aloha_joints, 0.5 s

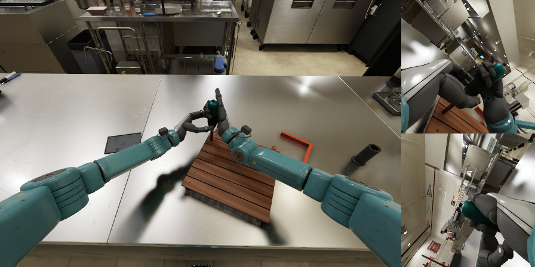R joints 52 20 -72 66 -120 -33 -83, 616 7 223, 17 90 39, 98 -17 -4, 0, tips 66 97 78, 20 30 82, 5 25 67. L joints 56 16 -76 53 24 29 122, 606 -37 150, -2 -100 7, -100 2 0, 45, tips 16 -16 124, 21 -78 125, 4 -76 126. Torso joints 298. Base. Head 0 48. Camera 151 0 591, 67 0 -74, 0 -100 0
[0.971, 0.281, -1.318, 0.931, 0.412, 0.514, 2.125, 0.47, 0.016, -0.016, 0.124, 0.021, -0.078, 0.125, 0.004, -0.076, 0.126, 0.911, 0.345, -1.255, 1.158, -2.098, -0.578, -1.446, 0.00, 0.066, 0.097, 0.078, 0.020, 0.030, 0.082, 0.005, 0.025, 0.067, 0.298, 0.000, 0.000, 0.000, -0.001, 0.839]

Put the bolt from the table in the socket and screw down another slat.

[0.974, 0.403, -1.348, 0.955, 0.402, 0.600, 2.188, 0.59, 0.015, -0.011, 0.125, 0.021, -0.083, 0.125, 0.004, -0.081, 0.125, 0.962, 0.370, -1.322, 1.157, -2.136, -0.585, -1.342, 0.00, 0.065, 0.096, 0.080, 0.021, 0.030, 0.070, 0.005, 0.029, 0.060, 0.298, 0.000, 0.000, 0.000, -0.001, 0.838]
